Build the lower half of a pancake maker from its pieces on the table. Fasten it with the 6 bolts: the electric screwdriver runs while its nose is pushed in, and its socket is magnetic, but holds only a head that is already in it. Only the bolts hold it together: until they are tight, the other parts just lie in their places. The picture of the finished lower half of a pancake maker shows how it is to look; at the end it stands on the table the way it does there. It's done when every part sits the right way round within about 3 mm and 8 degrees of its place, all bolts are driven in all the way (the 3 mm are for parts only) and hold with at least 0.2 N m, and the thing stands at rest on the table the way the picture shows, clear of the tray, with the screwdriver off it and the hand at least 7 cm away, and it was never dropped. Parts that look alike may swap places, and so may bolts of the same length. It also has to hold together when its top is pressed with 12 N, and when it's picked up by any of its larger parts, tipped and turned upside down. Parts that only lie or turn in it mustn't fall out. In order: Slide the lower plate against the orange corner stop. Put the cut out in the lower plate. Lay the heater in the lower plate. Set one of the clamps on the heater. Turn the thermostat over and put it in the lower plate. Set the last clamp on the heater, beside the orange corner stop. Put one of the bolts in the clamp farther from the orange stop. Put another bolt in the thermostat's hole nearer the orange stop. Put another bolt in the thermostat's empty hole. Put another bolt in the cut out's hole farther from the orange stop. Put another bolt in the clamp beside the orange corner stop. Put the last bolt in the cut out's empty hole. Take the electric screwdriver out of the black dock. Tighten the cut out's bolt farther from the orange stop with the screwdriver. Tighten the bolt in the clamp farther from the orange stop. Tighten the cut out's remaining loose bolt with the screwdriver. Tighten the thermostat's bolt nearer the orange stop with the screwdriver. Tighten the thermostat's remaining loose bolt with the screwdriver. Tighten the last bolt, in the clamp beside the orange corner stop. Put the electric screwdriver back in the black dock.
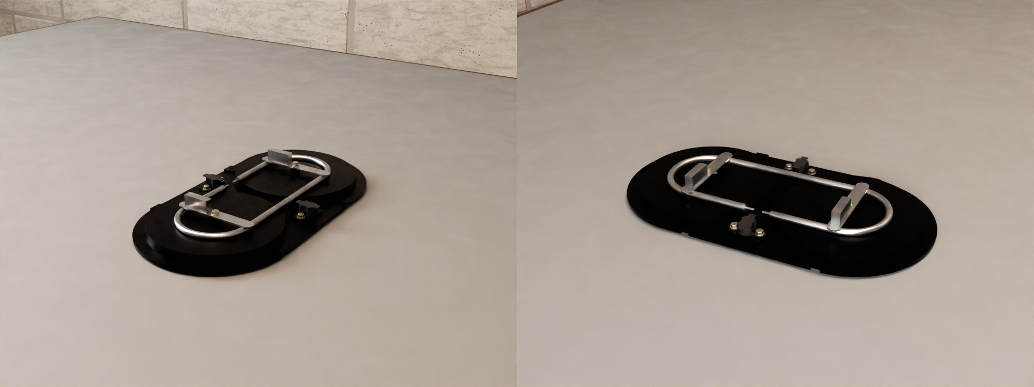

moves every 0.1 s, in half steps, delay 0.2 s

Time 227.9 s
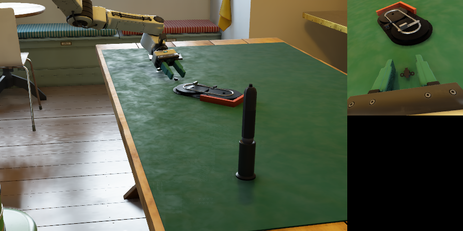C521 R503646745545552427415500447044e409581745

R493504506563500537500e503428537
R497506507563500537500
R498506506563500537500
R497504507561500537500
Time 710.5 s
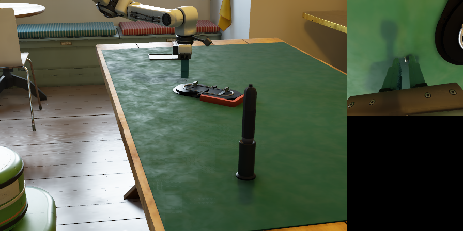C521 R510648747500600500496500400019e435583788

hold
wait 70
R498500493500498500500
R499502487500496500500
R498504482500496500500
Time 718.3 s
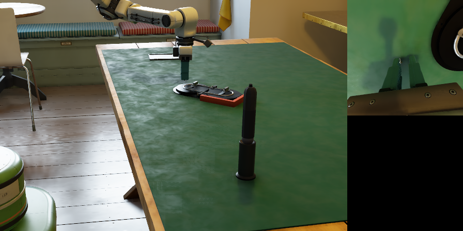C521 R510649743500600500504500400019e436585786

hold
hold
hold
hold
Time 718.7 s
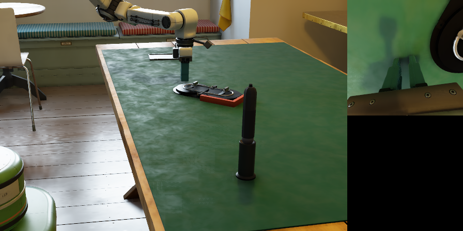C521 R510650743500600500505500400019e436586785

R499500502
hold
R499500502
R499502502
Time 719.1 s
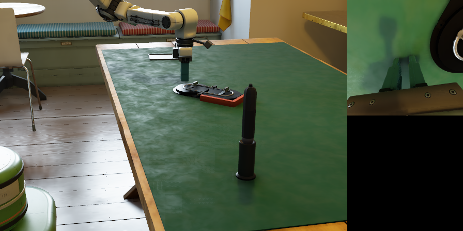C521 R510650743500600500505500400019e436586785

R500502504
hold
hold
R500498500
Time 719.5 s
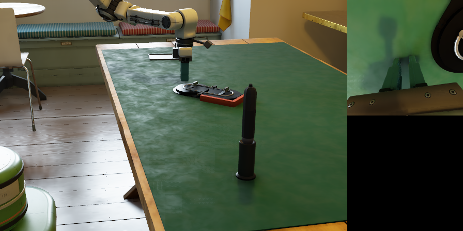C521 R510650744500600500505500400019e435586786

R500496500
R501490509
R501488520
R501490520
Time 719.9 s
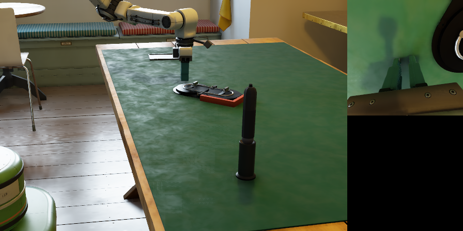C521 R510650744500600500505500400019e435586786

hold
hold
hold
hold
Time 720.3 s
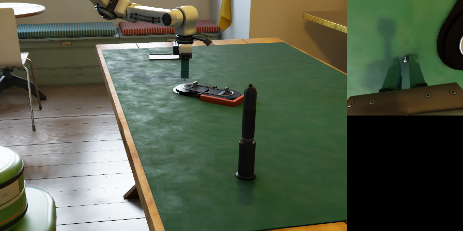C521 R510648747500600500505500400019e435585787

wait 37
R500500500500502500497
R498502499500506500500
R498506499500512500500
R499512497500514500500
R501516498500512500500
R500514500500506500497
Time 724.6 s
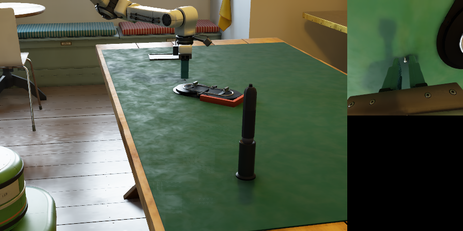C521 R510648747500600500500500400019e435584787

R500510500
hold
hold
hold
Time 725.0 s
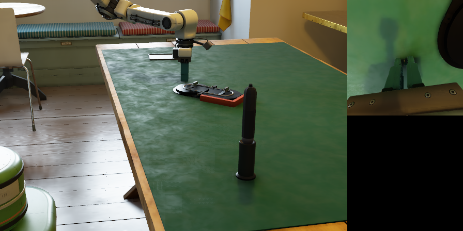C521 R510652746500600500495500400013e435585787

hold
R500500500500500500497
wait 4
R500500500500500500497
hold
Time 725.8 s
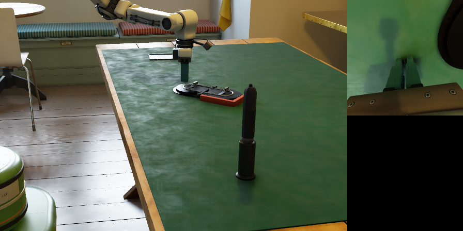C521 R510652746500600500495500400010e435585787

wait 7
R500498500
R500494500
R500490500500506500500
R501490503500522500500
R502492505500540500500
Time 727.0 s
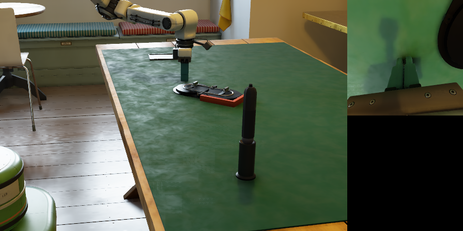C521 R510651747500600500495500400007e435584787

R502496505500554500500
R502498505500562500500
R503498508500564500500
R503500508500562500500e511472511
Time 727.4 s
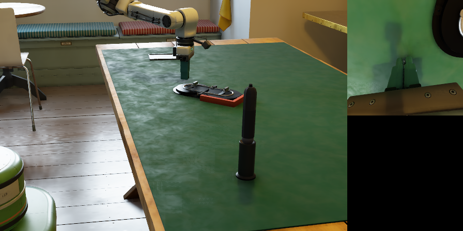C521 R510650747500600500470500405007e437580790

R502504505500552500500
R501506503498540499500
R502508501498522499500
R500508500
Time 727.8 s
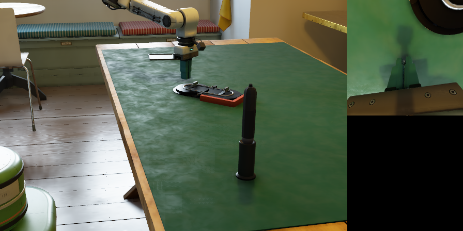C521 R511650749500600500430500428007e440573792

hold
hold
hold
hold
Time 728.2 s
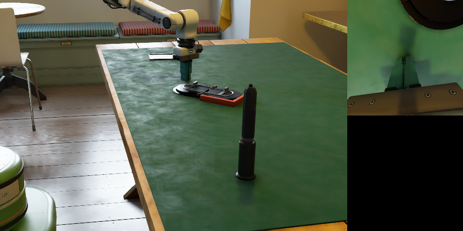C521 R511652749500600500426500433007e440573792

R500500500500500500508
hold
hold
hold
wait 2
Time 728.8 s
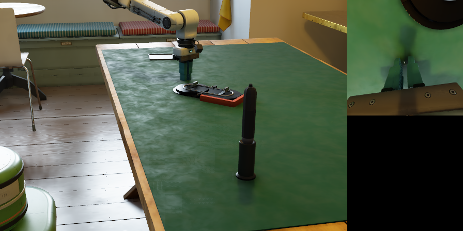C521 R511652749500600500426500433014e440573792

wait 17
R500498500
R500494500496500494500
R500490500487500489508
R498492499473502476500
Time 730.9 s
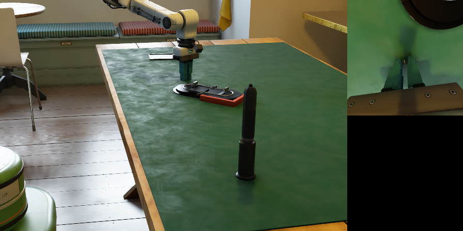C521 R511651749500600499426500433015e440573792

R501492498460502465500
R503492499452502458500
R503492497448502456500
R501492496446502456500e391546483
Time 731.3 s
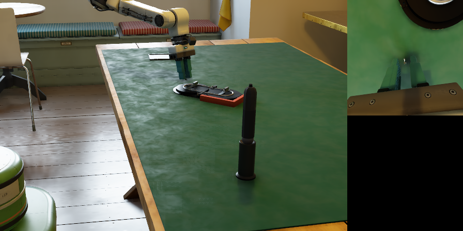C521 R511650749523594474425500434023e420578795

R501492498447502454500
R501492498447502454500e427544467
R503492499450502457500
R503494499458502464500
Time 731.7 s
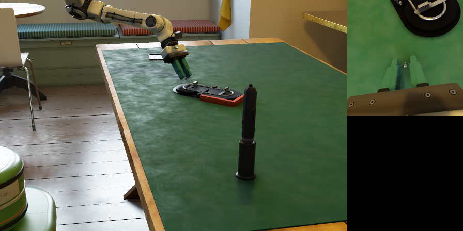C521 R511648748549566443424500435023e400587790

R501494498468502472500
R500494496481502484500
hold
R500500500
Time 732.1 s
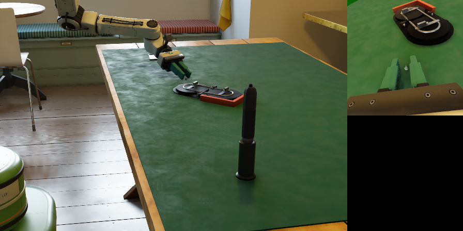C521 R512647748559541430424500436023e396596783

hold
hold
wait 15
R500500500498500499500
R499502504497498497500
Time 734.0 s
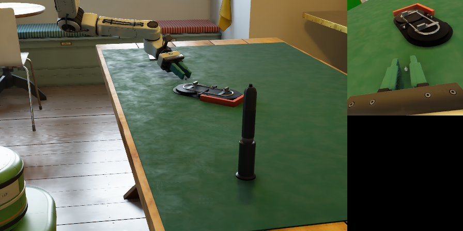C521 R512647747559539429423500436023e396597781

R498502506497496497500
hold
R500502500498500499500
hold
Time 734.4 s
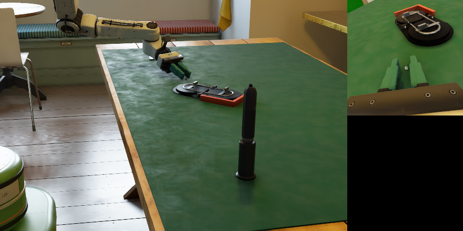C521 R512647748561537430424500435023e395598780

hold
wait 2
R499498497
hold
hold
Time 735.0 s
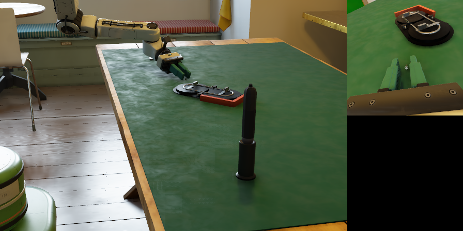C521 R512648748561537429424500435023e395599780

hold
R500500500
hold
hold
R500500500
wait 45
R500500500
hold
hold
R500500500
hold
hold
hold
hold
hold
R500500500500500500497
R500500500500500500496
R500500500500500500509
hold
hold
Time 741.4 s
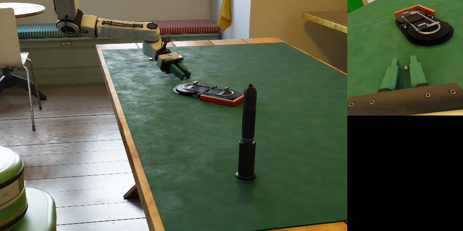C521 R512648748561537429424500435023e395599780

R500498500500500500497
hold
R500500500500500500497
hold
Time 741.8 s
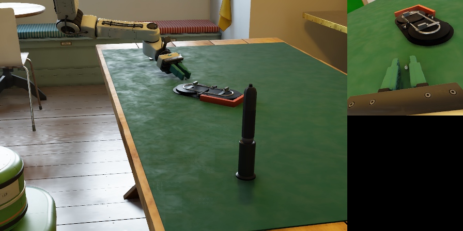C521 R512648748561537429424500435022e395599780

R501500498500500500497
hold
hold
hold
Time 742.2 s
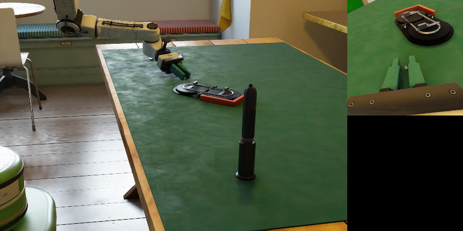C521 R512648748561537429424500435019e395599780

R500498500500500500497
hold
R500500500500500500497
hold
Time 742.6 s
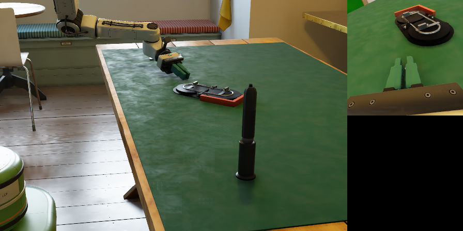C521 R512648748561537429424500435010e395599780

hold
hold
hold
hold
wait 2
